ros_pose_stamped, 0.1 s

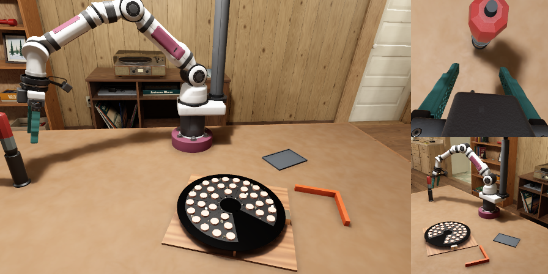R 192 -502 154, 12 -23 -97, -88 -47 0, 66. Camera 951 -117 520, -88 16 -46, 16 99 4
pose: {position: {x: 0.1920, y: -0.5020, z: 0.1543}, orientation: {x: 0.849, y: -0.511, z: 0.111, w: 0.068}}
gripper: {position: 0.0659}

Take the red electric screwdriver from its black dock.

pose: {position: {x: 0.2007, y: -0.5216, z: 0.1553}, orientation: {x: 0.854, y: -0.504, z: 0.112, w: 0.067}}
